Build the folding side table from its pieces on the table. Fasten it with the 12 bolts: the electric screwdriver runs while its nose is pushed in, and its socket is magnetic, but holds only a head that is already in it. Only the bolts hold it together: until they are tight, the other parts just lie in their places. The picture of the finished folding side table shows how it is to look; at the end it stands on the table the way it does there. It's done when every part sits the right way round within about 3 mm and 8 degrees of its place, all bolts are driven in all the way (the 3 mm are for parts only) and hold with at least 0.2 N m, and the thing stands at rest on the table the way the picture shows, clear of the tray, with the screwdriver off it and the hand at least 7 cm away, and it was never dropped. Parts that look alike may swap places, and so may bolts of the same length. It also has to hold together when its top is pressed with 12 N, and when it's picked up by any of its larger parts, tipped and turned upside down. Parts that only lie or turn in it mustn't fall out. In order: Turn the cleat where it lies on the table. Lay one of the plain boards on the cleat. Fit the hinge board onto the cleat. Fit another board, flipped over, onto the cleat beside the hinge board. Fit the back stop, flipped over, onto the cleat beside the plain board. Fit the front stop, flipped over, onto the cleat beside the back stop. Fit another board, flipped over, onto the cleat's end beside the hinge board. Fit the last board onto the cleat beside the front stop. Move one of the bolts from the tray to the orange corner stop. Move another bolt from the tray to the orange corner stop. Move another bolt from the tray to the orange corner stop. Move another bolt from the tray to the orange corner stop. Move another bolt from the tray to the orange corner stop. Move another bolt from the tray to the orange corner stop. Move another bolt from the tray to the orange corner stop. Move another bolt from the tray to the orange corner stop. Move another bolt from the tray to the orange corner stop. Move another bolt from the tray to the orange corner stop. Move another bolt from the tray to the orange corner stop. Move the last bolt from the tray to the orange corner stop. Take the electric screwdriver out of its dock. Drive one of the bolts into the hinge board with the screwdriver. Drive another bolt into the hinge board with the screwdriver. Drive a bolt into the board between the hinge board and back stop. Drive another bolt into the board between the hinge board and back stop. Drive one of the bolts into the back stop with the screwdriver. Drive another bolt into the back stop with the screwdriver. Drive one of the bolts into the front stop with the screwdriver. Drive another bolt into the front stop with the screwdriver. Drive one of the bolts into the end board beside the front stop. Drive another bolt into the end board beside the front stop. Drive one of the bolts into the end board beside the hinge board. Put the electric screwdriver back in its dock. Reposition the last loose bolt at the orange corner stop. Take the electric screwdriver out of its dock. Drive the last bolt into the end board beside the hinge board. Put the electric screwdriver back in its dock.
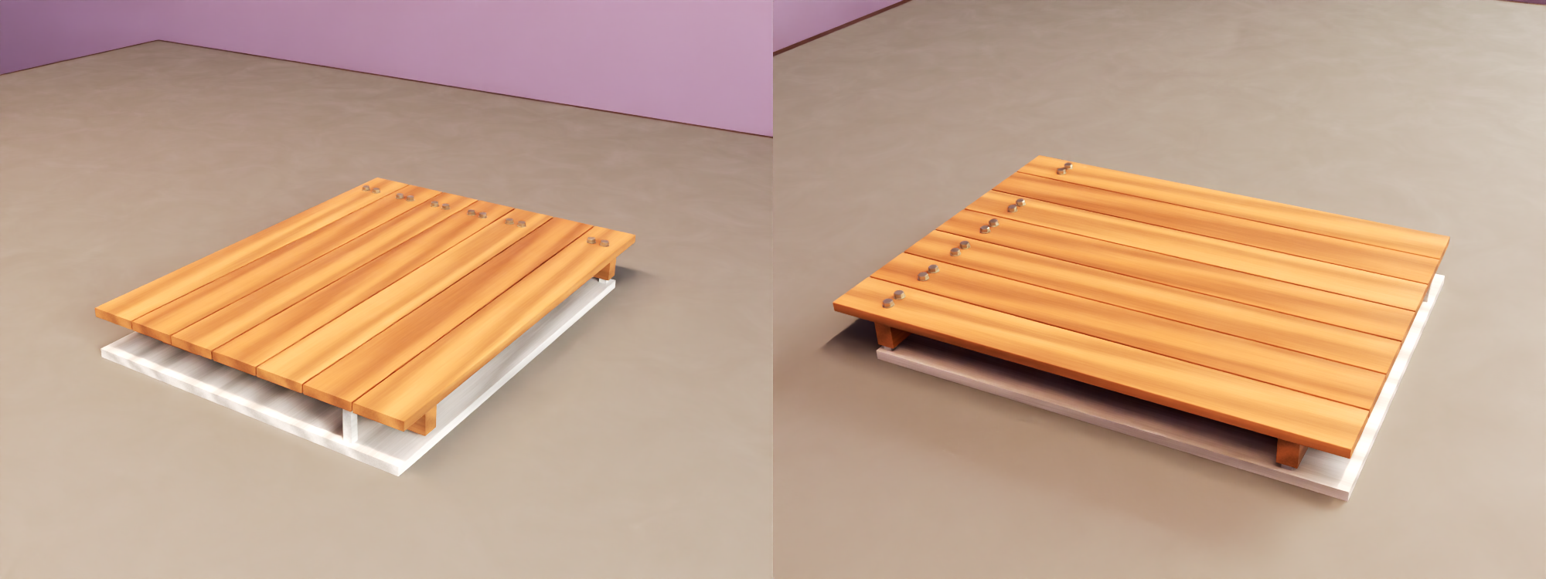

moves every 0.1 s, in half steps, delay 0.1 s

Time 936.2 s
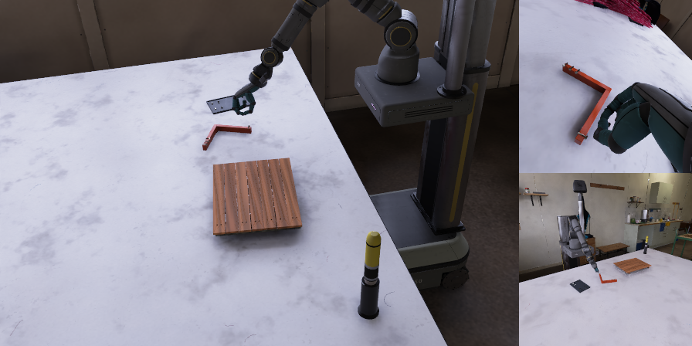C538 R469754661501592460403511523000t515533590i516543591m505537553e548654690

R497532484
R495536484i501496498
R495536488
R497530492
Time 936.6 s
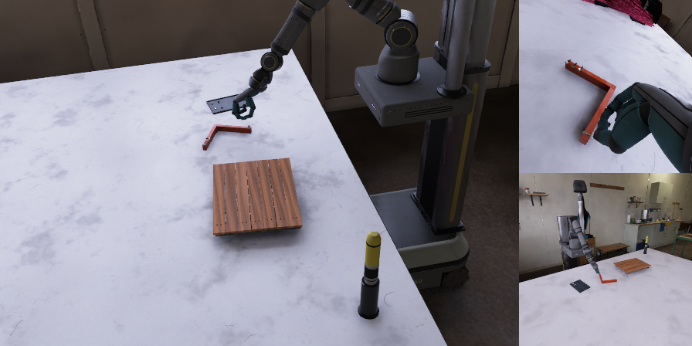C538 R469759659501592460403511523000t515533590i516543591m505537553e545657689

R500524496t501504499
R500514498498500502500
hold
Rt501504498
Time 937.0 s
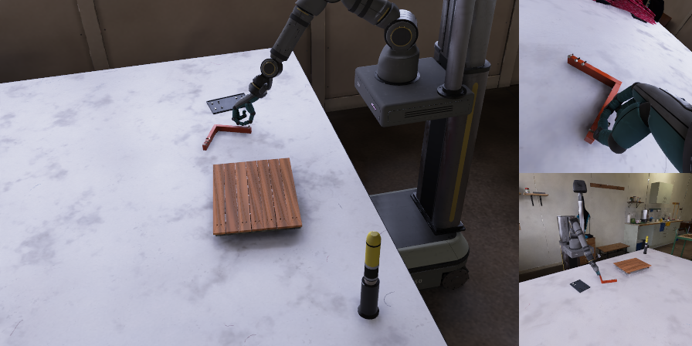C538 R469763658501592460403511523000t515533590i516543592m505537553e544659689

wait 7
R500500500
hold
R500502500
hold
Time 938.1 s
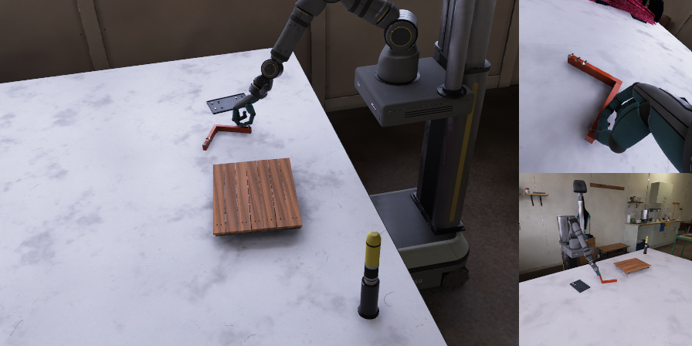C538 R469763658500591460403510523000t515533590i516543592m505537553e544660690

hold
R498502500
hold
R498502498
R500502496
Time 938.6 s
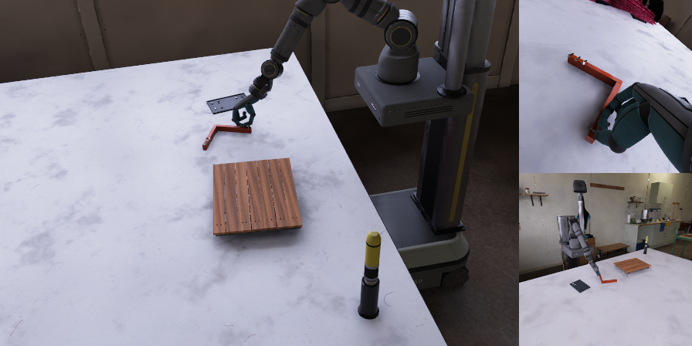C538 R469764658500591460403510523000t515533590i516543592m505537553e544660690

R500502494
R500502494
R500502494
hold
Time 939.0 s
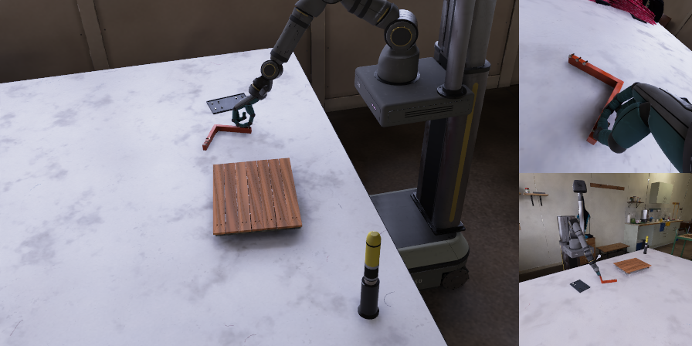C538 R468764658500591460403510523000t515533590i516543592m505537553e543660689

Rt501503498i500497498
Rt500501499i500499499
R500500500t500499500i500501500
Rt500499500i500502500
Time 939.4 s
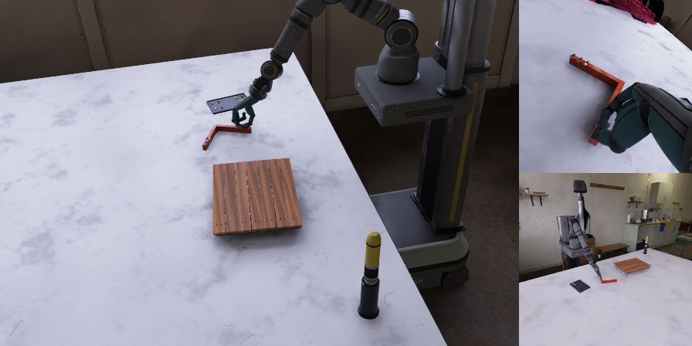C538 R468764657500591460403510523000t515533590i516543591m505537553e543660689

Rt500498500i500503500
Rt500497500i500503501
Ri500504501
Rt500499500
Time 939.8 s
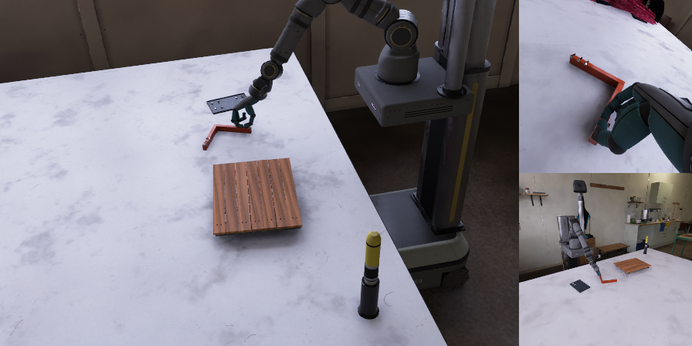C538 R468764657500591460403510523000t515530590i516546591m505537553e543660689

Ri500503501
hold
Ri499502501
hold
hold
Ri500502501
hold
hold
hold
hold
Ri500501502
hold
hold
R500502500
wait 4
Ri499502501
hold
hold
hold
Ri500502500
R500500500500500498500
R500496500
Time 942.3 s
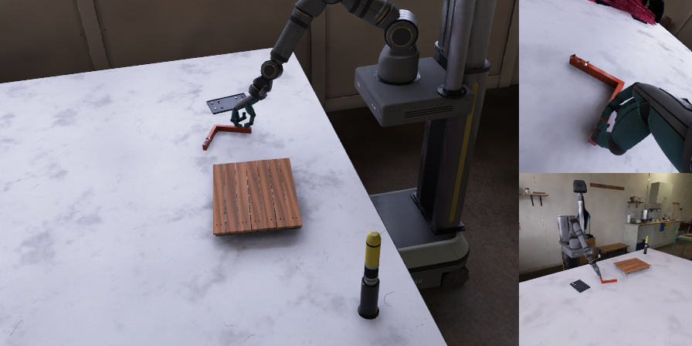C538 R468763657500591460403510523001t515530590i516548591m505537553e543660689

R500486502t500498500i499506501m500499504
R500472506i499506501m500500505
R499458516502500498500t500498500i499502500m500500505
R498448528504498498500m500500505
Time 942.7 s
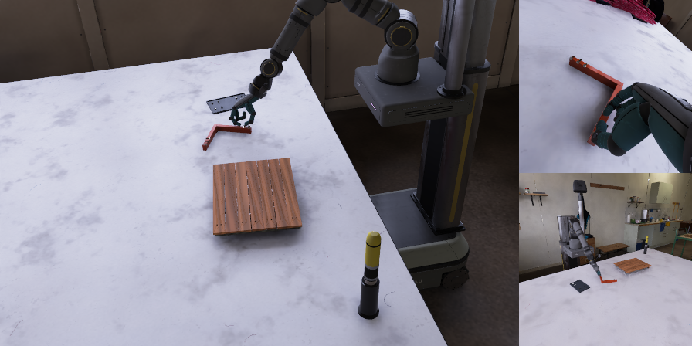C538 R469761658501591460403511523004t515528590i515554592m505537556e544659689

R494452553506494496500m500500505
R489466579510488493500
R481480606512482493500
R476490620514476493500m500500501
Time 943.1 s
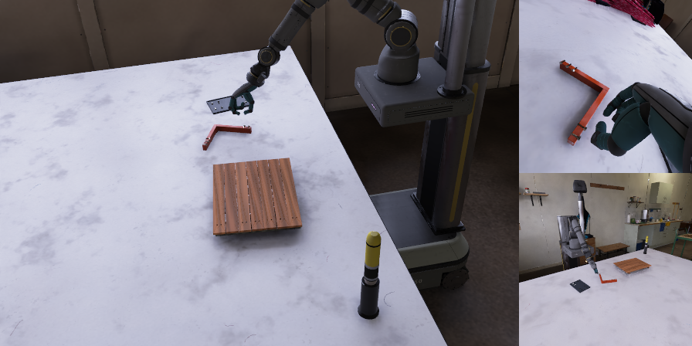C538 R468755666504593463403512520005t515527590i515553592m505537562e547655690

R473496628512472495500e498534584
R473498632512468495500
R475500634510466499500
R475498636510462501500
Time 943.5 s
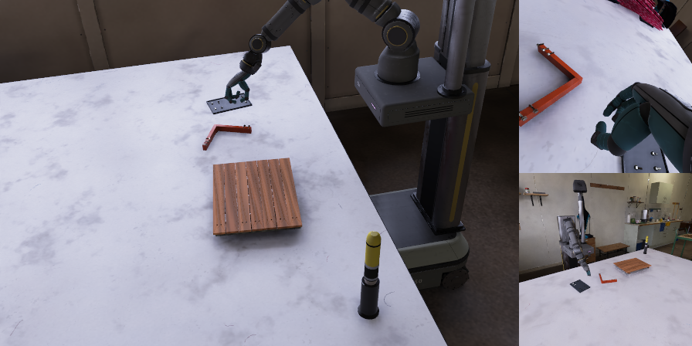C538 R464754688513595471401515503005t515527590i515553592m505537562e547661704

R477498636508460505500
R479500634509458509500
R480508624507460512500
R483516609505462512500
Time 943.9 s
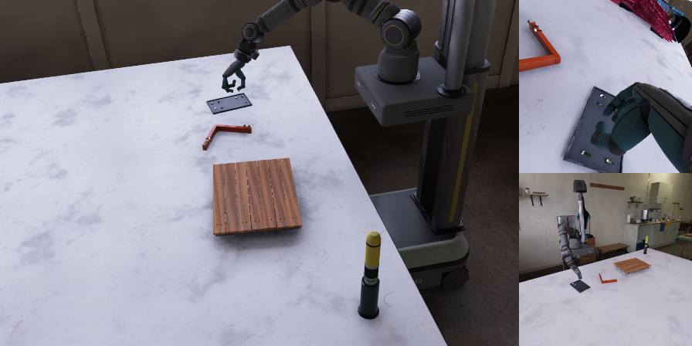C538 R460754708515597479402511482005t515527590i515553592m505537562e548671716

R487522581505470510500
R492522553502480506500
R496516526502490504500
hold
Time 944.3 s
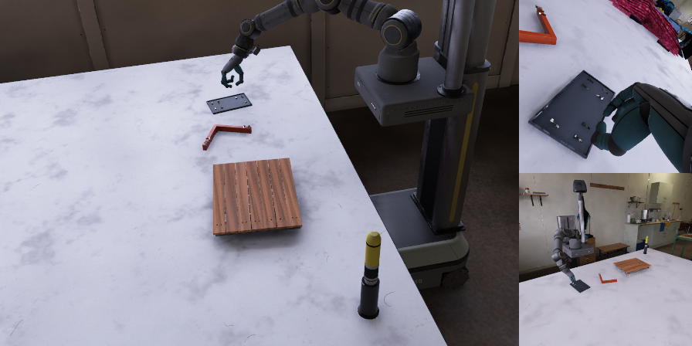C538 R459757719514597482405508470005t515527590i515553592m505537562e547680719

hold
hold
R500500500
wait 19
R500500500
R502506498
R502516494
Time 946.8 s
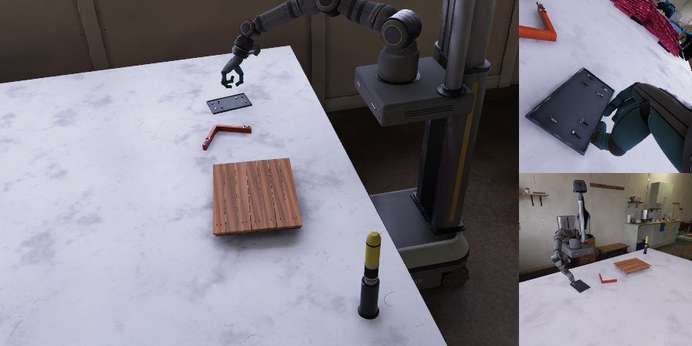C538 R459758719513598483405508469005t515527590i515553592m505537562e546682720

R503530488
R505542482
R505544484
R503542488
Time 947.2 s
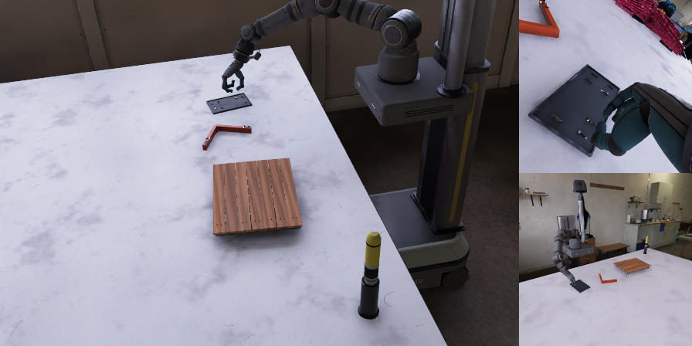C538 R459762718513598483405508469005t515527590i515553592m505537562e546683720

R502532494
R500524496
hold
hold
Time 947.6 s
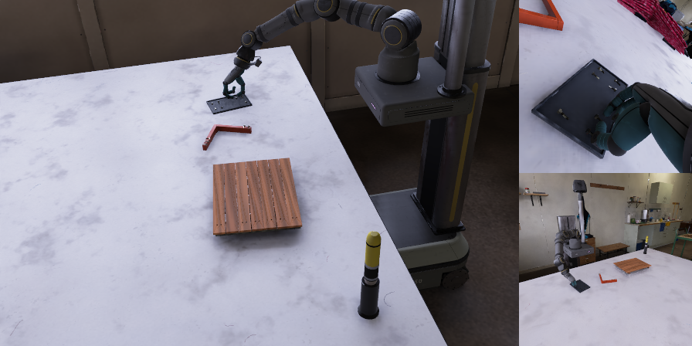C538 R459768717513598483405507469005t515527590i515553592m505537562e546686720

Ri500499500
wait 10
Rt500504500i501495500
hold
Ri501495500
R500502500t500503500i500496500
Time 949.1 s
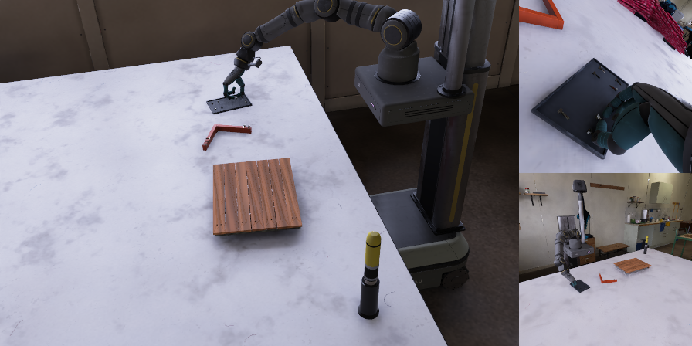C538 R459768716513598483405507469000t515530590i516547591m505537562e545687720

Rt500503500i500496500
Rt500503500i500496500
Rt500503500
Rt500500499i500499499
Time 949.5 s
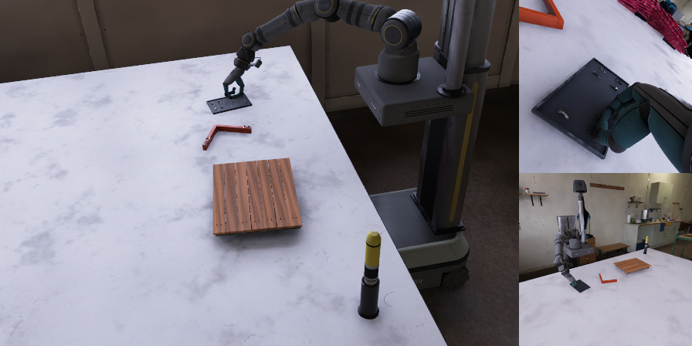C538 R459768716513598483405507469000t515533591i516544592m505537562e545687720

Rt500502498i500497498m500500498
Rm500500497
Rt501504498i501496498
Rm500500497
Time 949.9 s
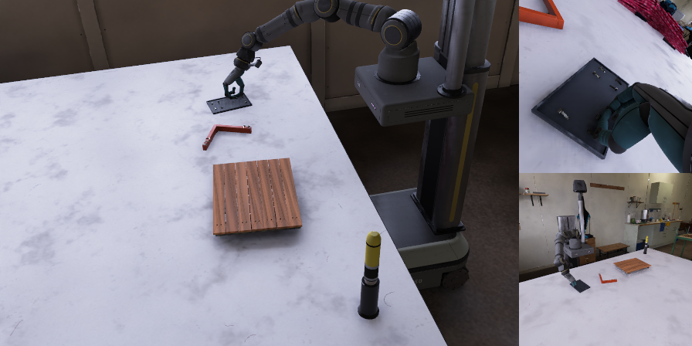C538 R459768716513598483405507469000t515532590i516544591m506537561e545687720

hold
Rm500500497
hold
Rm500500497
R500496500
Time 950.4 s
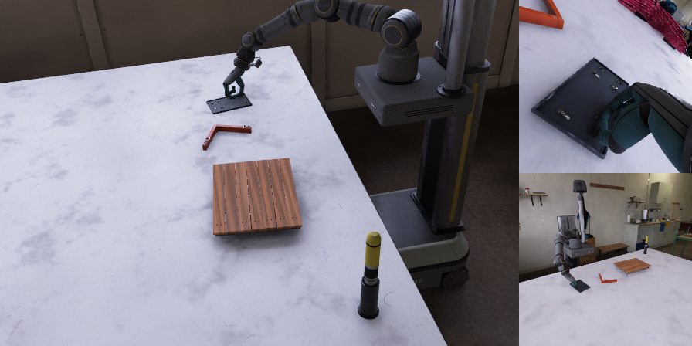C538 R459768717513598483405507469000t515532590i516543591m506537556e545687720

R500490500m500500498
R500476500m500501498
R500464500498502502500
R500456500t500504498
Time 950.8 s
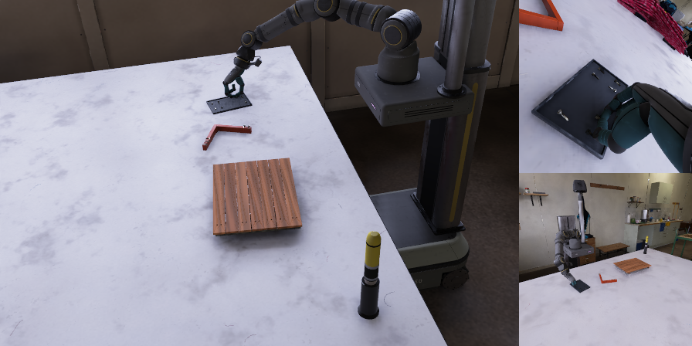C538 R459766716513598483405508469000t515533590i516543591m506538553e546686720

R500456500
R500468498500500500500
hold
hold
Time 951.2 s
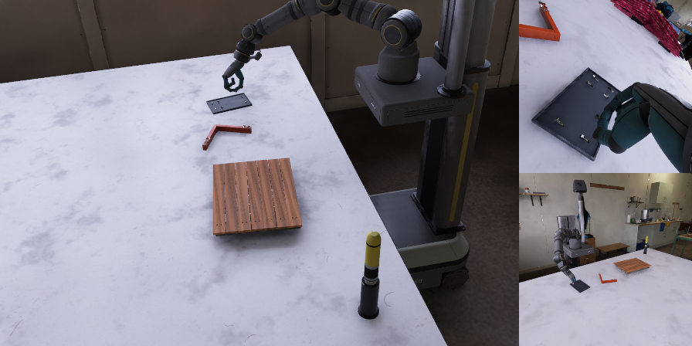C538 R459760716512598482405507470000t515533590i516543591m506538553e547681720

R500496500
hold
hold
R500500500
hold
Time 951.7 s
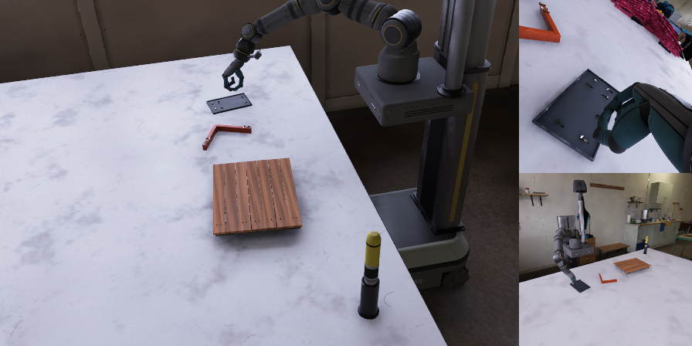C538 R459760716513598482405507470000t515533590i516543591m506538553e547681720

hold
R500496500
R500488500
R500476500
R500466500
R500462500
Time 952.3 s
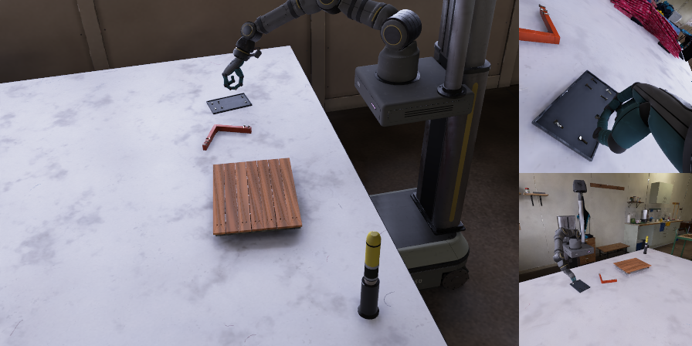C538 R459757716513598482405507470000t515533590i516543591m506538553e547679720

R500464500
R500474498
R500484498
hold
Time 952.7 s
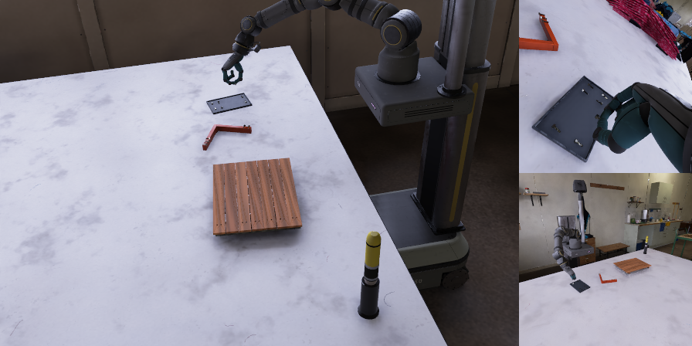C538 R459753716512598482405507470000t515533590i516543591m506538553e548677720

hold
hold
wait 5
B505497500
B515490500
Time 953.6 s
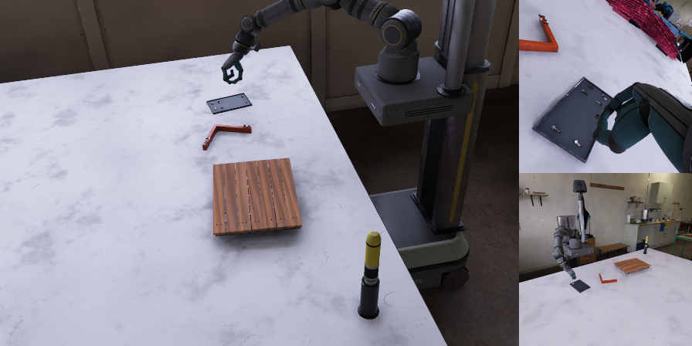C538 R459752716512598482405507470000t515533590i516543591m506538553e548676720

B529480500
B541473500
B547469500
B548468500
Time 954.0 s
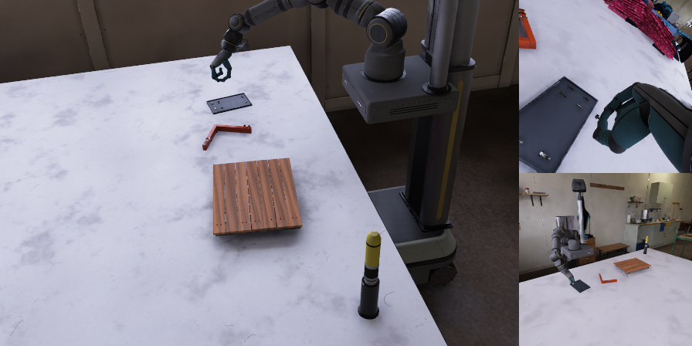C538 R446752722512598482405507470000t515533590i516543591m506538553e537676724

B543471500
B534477500
B521486500
hold
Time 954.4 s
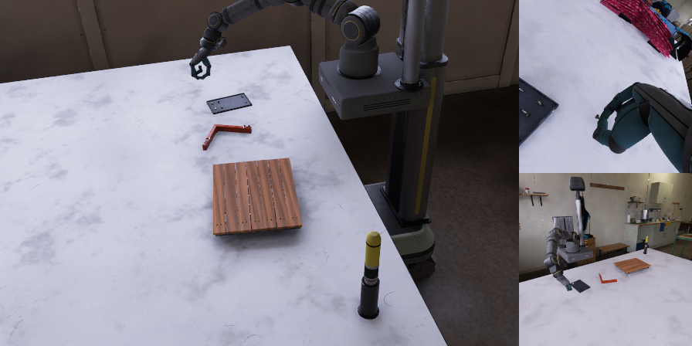C538 R427753730513598482405507470000t515533590i516543591m506538553e516676733

hold
hold
hold
hold
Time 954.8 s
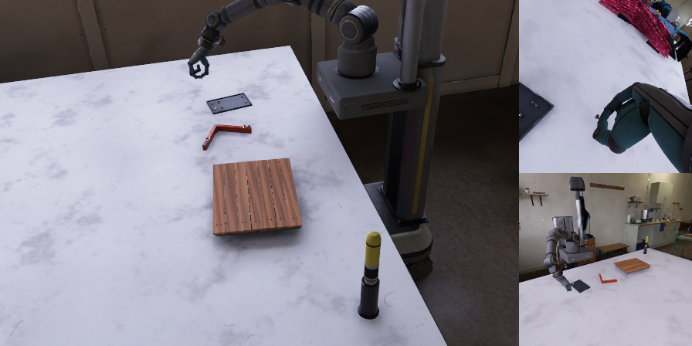C538 R427752730513598482405507470000t515533590i516543591m506538553e516676734

hold
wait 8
Rt500504499
hold
hold
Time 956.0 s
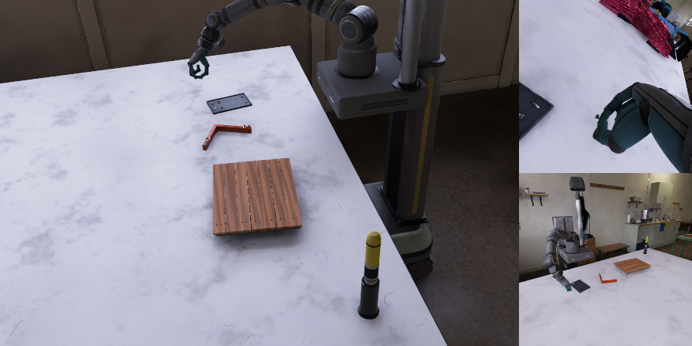C538 R427752730513598482405507470000t515533590i516543591m506538553e516676733

R501498490500496500500
R504498476500490500500i501495497
R508498445500476502500
R512500417502464502500
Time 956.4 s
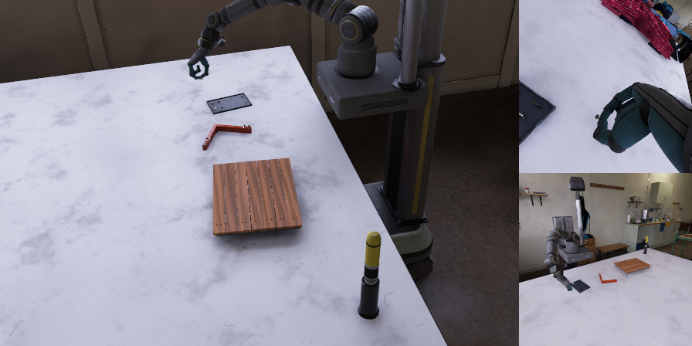C538 R428752728513598483406507467000t515533591i517543592m506538553e516676733

R517500393502454504500
R520500376502450504500
R521498368500448506500
R523498364498448506500
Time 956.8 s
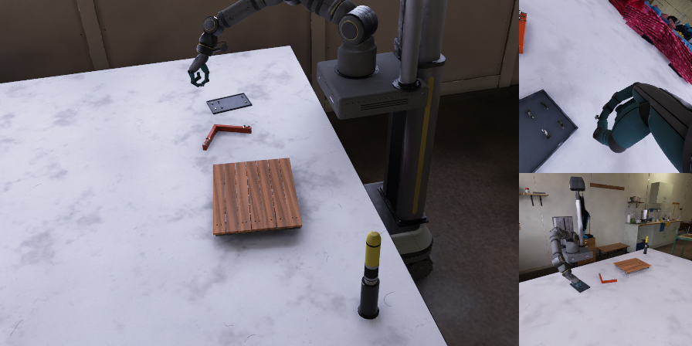C538 R430752710515598488418505444000t515533591i517543592m506538553e514674730

R523498362499448508500
R525498362499450508500
R525498364499452510500t501503498
R525496366499454512500
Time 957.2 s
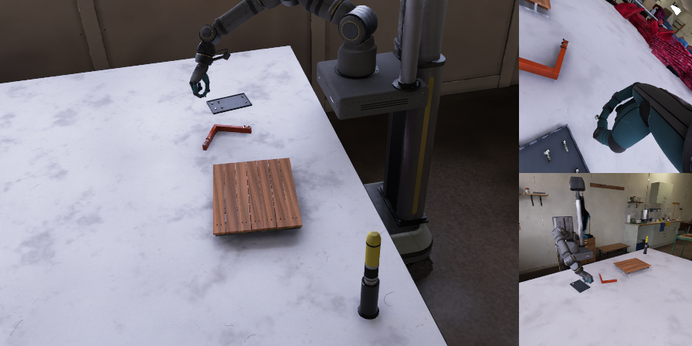C538 R433752692514599491433502426000t515533591i517543592m506538553e513673727

R525494368497454514500
R525494366497456516500t501504498
R525496364495458516500
R525498362495460518500
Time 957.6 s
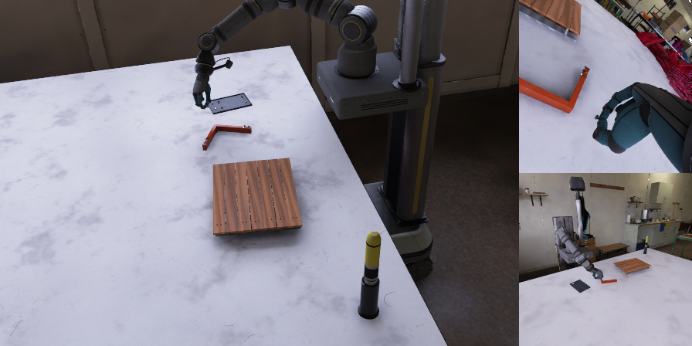C538 R437752671508599493453497412000t515533590i517543591m506538553e510673721

R523502372495462518500
R520506388495466518500
R517512419495476514500
R512514447497484508500
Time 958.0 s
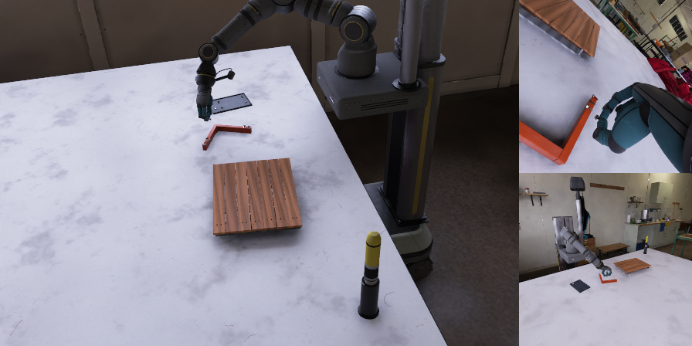C538 R440753650499600491474491404000t515533590i517543591m506538553e506675714

R506512474
R503508488498496502500
hold
hold
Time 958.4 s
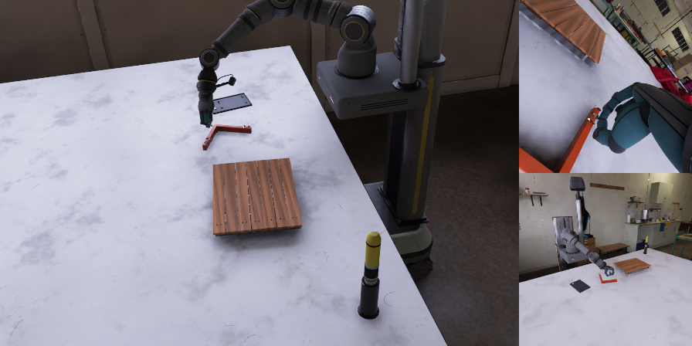C538 R441754647498599490478490403000t515533590i517543591m506538553e506677713

hold
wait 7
Rt502504498
hold
hold
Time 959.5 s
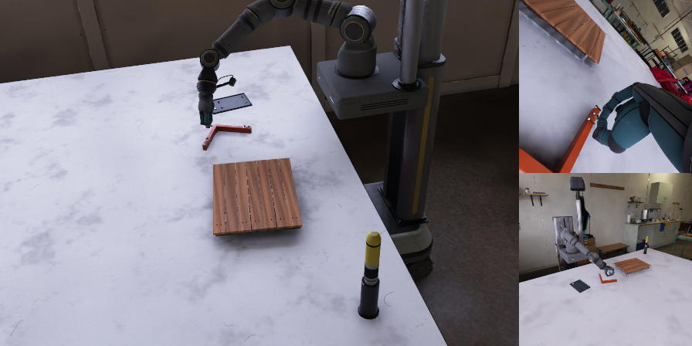C538 R441754647498599490478489403000t516532590i517543591m506538553e506677713

R500500502t501504498
R502508500
R502518500
R502532500
R500538502
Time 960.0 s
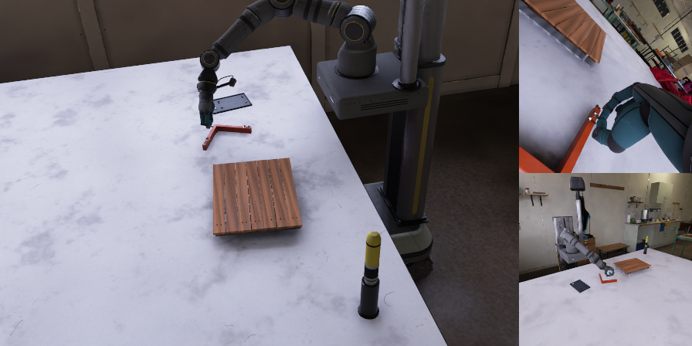C538 R441756647498599490478489403000t516532590i517543591m506538553e505678713

R498540502500502500500
R496534502
R498524500
R498514500
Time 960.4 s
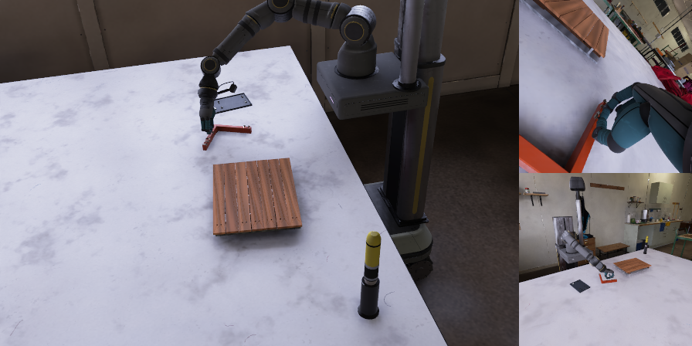C538 R441761647498599490477489403000t516532590i517543591m506538553e505681713

hold
hold
hold
hold
